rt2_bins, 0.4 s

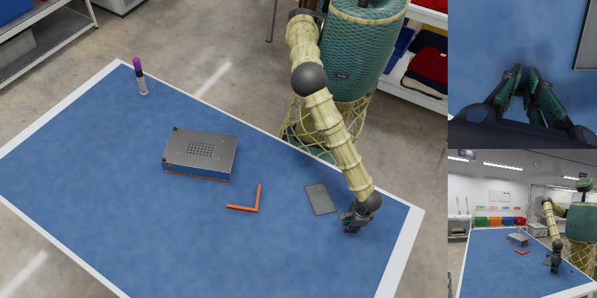R 738 185 780, 0 0 -100, -97 -25 0, 15. Base. Camera 1462 -102 2132, -56 -20 -81, -32 95 -1

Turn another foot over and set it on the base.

0 127 122 149 143 130 133 233 128 128 128
